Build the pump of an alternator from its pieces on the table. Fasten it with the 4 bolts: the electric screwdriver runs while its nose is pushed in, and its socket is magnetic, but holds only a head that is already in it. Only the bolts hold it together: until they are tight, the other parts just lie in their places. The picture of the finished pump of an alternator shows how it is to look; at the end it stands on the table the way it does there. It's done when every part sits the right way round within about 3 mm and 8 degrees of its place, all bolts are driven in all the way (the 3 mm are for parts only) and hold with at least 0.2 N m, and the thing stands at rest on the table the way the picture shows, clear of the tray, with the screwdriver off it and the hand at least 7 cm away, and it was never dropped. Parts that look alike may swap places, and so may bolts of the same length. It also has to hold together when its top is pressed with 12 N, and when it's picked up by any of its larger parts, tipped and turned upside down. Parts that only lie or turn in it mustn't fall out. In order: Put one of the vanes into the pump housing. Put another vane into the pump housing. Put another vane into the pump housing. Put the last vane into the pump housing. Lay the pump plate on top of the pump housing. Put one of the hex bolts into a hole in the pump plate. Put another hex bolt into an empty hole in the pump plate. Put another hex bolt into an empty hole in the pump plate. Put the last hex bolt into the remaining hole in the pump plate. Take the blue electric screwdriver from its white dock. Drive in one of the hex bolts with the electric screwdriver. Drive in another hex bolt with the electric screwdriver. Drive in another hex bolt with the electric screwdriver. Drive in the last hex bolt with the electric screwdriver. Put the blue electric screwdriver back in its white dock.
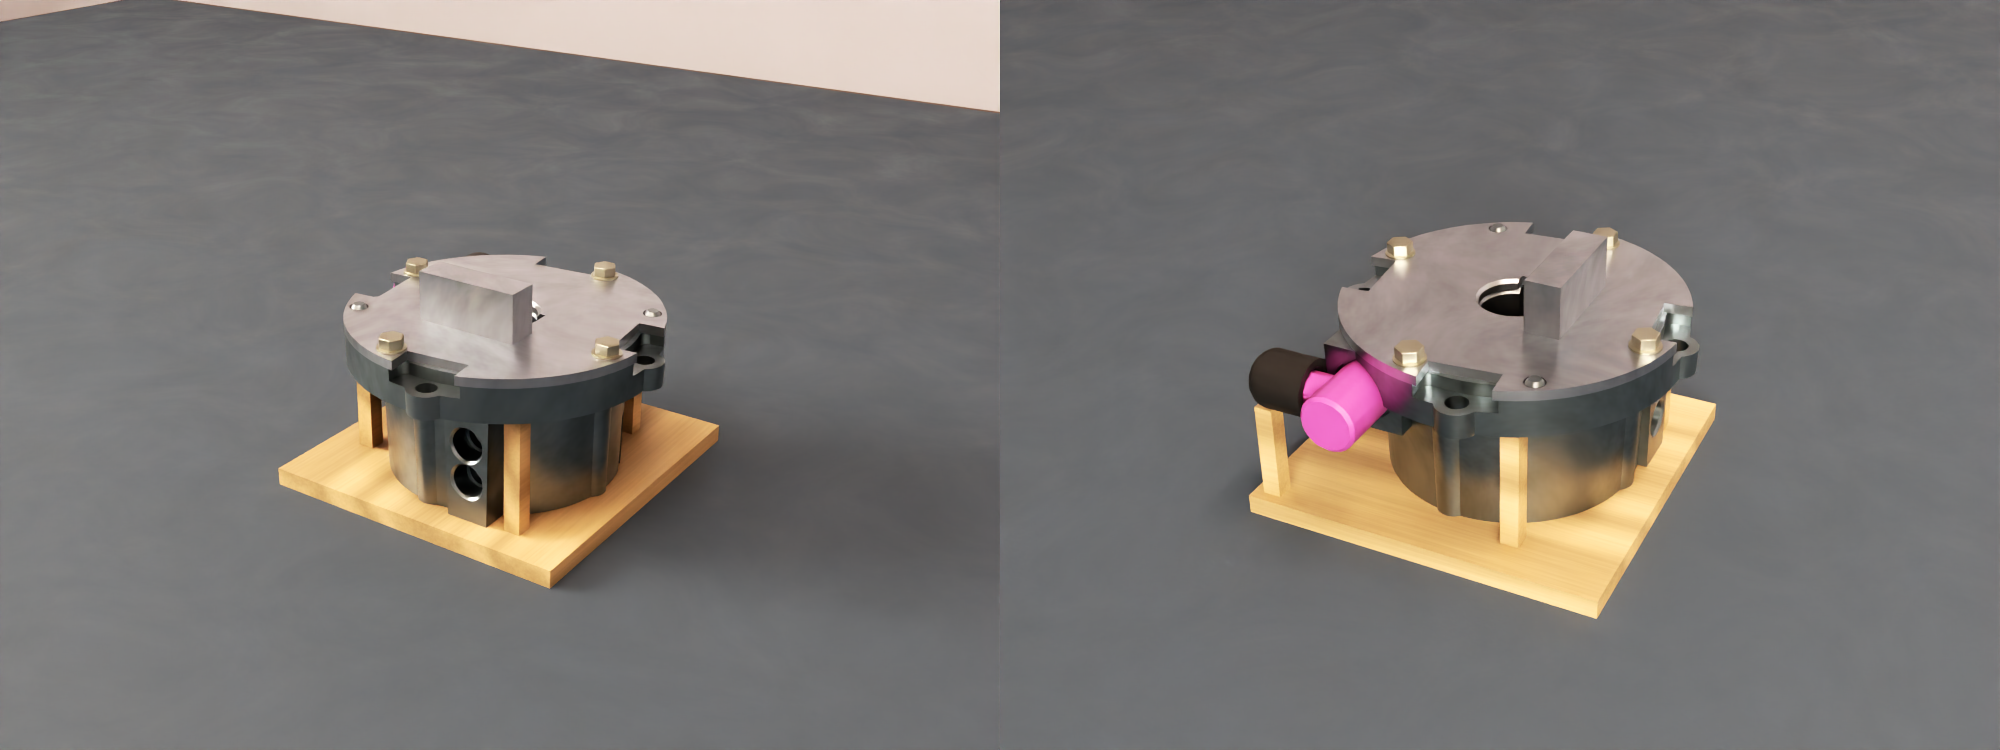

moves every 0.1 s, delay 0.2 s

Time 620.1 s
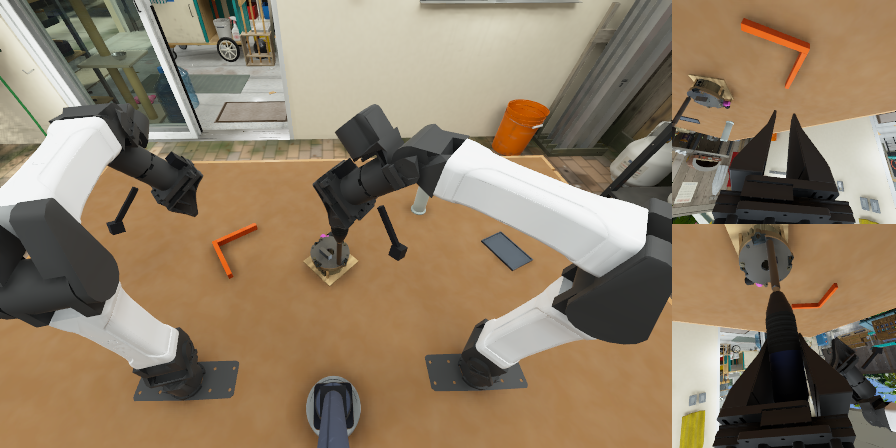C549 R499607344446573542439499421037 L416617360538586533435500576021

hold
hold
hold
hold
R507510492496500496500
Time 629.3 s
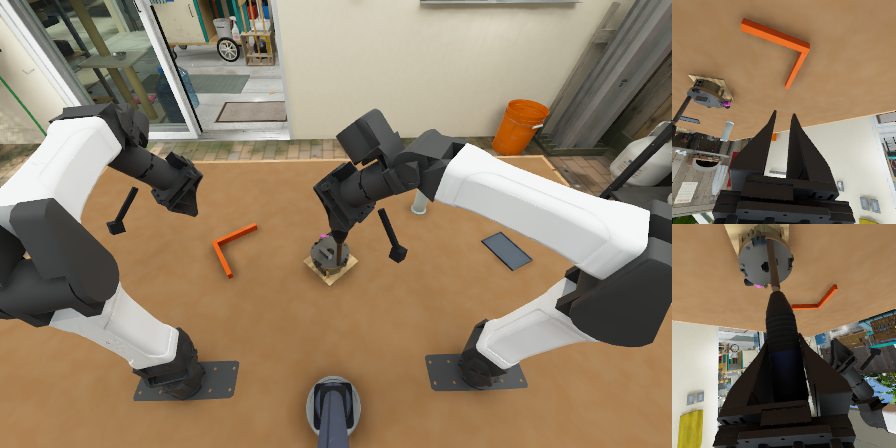C549 R499607343445572542439500421037 L416617360538586533435500576021

R496488508
R495483509504502504500
R493480511505502505500
R487479517508503508500
R482481524510503511500
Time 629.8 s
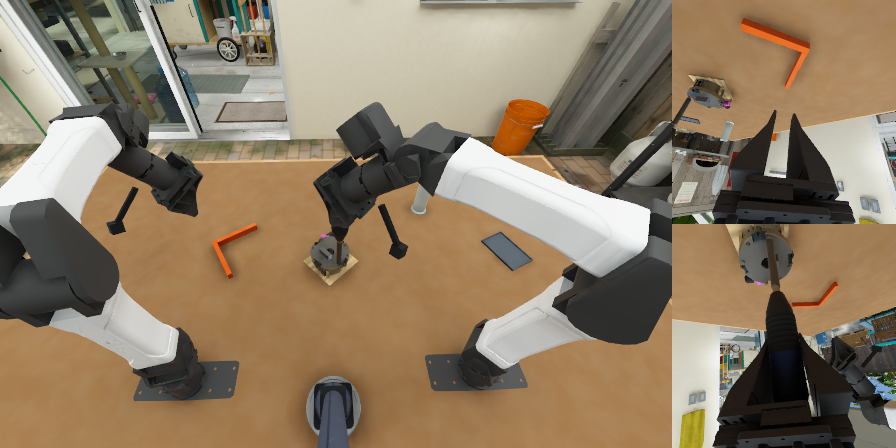C549 R499604345445572543438500421037 L416617360538586533435500576021

R479483529511504514500
R479487531512504514500
R483490528511503512500
R487492524510502510500
R492492518508502508500
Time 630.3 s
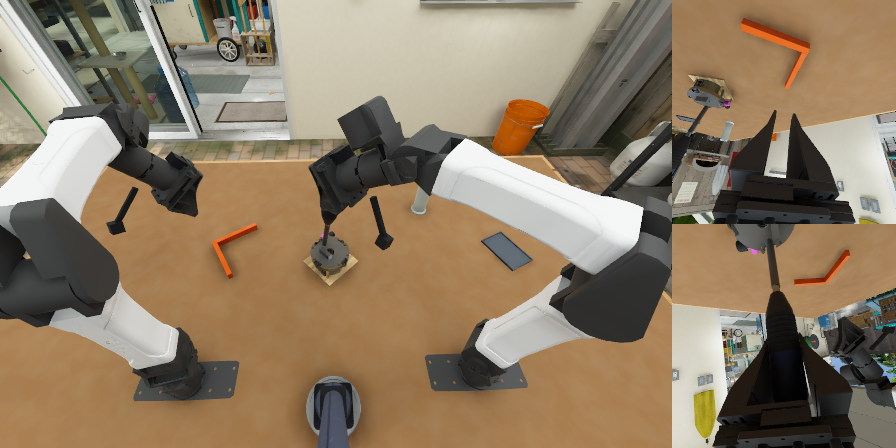C549 R494602353439560552435500424037 L416617360538586533435500576021

R495491514506502507500
R496488511
R495487509
hold
R493486507
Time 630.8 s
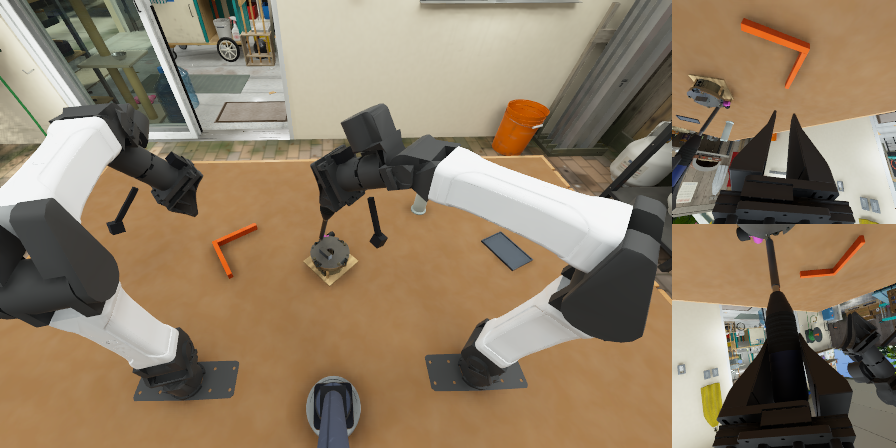C549 R494604357439557555433500426037 L416617360538586533435500576021

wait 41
R492486507
R492487506
R492488506
R492489507
R492491507505500505500
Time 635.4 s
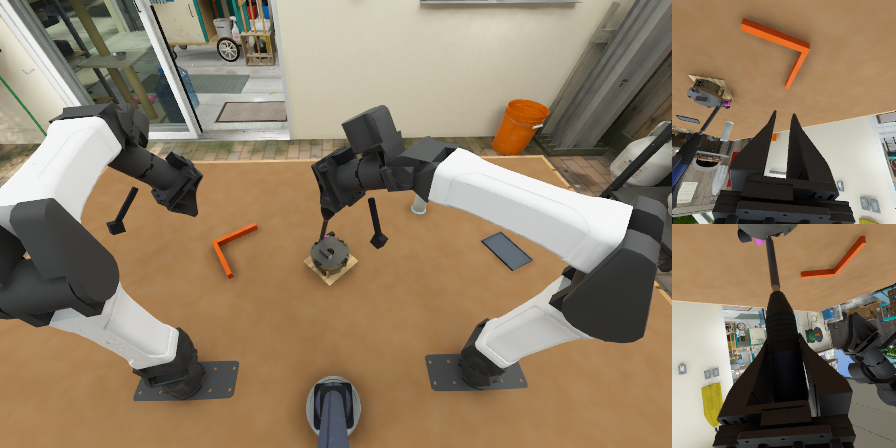C549 R494605357439557555433500426037 L416617360538586533435500576021

R492492506504500504500
R493493507503500503500
R493494506
R493496505501500502500
R493498506500500500500
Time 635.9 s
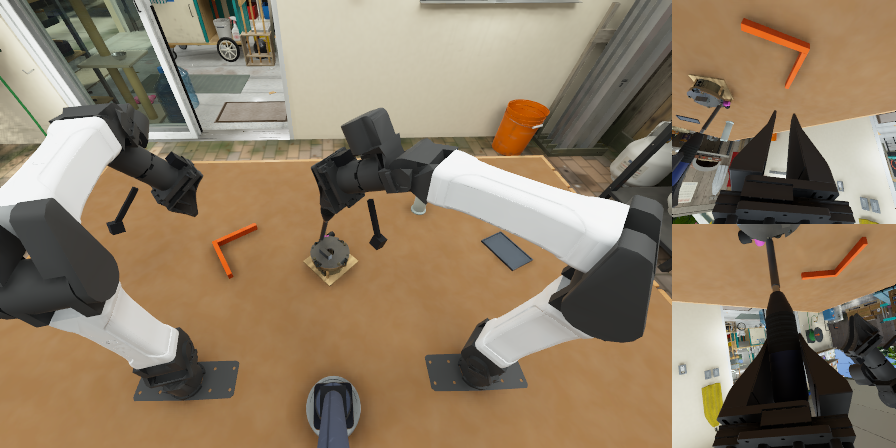C549 R494606357439557555433500426037 L416617360538586533435500576021

R491499508497500497500
R490500510495500495500
R490501511493500493500
R490502510492500492500
R491504509491500492500
